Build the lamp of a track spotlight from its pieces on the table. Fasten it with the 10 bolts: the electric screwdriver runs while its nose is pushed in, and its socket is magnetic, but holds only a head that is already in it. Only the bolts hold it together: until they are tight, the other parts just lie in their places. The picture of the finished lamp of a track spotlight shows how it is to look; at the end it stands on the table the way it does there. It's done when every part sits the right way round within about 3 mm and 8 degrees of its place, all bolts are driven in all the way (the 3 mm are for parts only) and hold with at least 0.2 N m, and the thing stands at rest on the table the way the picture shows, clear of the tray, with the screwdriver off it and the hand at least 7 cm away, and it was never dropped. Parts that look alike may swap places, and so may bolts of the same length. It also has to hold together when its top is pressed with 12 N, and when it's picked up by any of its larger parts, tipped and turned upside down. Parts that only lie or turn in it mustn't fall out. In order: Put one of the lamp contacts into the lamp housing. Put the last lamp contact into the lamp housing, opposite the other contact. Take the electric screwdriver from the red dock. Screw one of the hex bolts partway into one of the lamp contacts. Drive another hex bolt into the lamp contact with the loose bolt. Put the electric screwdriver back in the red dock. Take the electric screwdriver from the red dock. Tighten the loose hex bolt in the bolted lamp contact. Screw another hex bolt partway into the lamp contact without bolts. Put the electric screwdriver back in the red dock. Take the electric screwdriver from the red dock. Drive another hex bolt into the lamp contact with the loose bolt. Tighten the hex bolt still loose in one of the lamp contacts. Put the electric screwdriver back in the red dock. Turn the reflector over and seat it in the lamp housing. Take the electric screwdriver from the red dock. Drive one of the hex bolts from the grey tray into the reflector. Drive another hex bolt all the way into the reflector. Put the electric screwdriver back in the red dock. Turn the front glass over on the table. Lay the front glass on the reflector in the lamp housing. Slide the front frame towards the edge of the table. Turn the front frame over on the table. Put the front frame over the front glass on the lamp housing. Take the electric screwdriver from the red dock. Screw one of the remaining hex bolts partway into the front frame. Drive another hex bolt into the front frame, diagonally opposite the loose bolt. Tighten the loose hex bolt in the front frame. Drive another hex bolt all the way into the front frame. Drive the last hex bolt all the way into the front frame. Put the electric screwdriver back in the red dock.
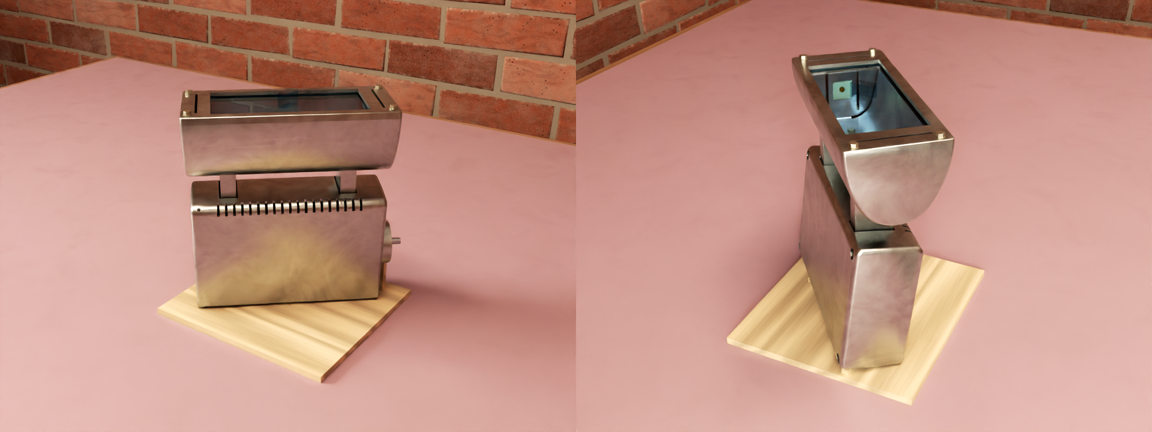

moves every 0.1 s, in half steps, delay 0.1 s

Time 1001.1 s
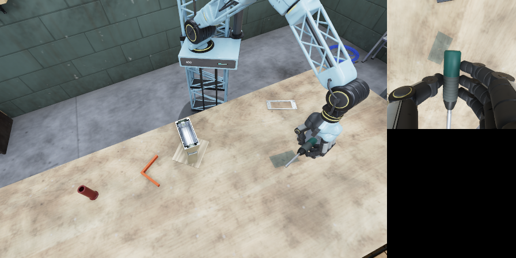C555 R597679348490599493568501427026t500474675i530523678m500523677r470523678e553558444

R405458498512458530500
R405458501515458530500e488488508
R402460504515458530500
R403464508517460530500
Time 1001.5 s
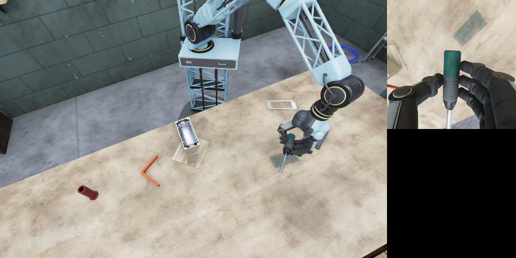C555 R576670348472596496585523452026t500474675i530523678m500523677r470523678e549554446

R403464511522460532500
R403466514523460533500
R405466518524460532500
R404466521527462532500
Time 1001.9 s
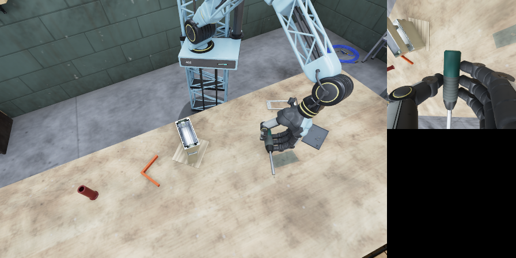C555 R554663351452588499587547484026t500474675i530523678m500523677r470523678e545550447

R404468524529462534500
R409472525531464534500
R411470528534466534500
R411472528537468534500
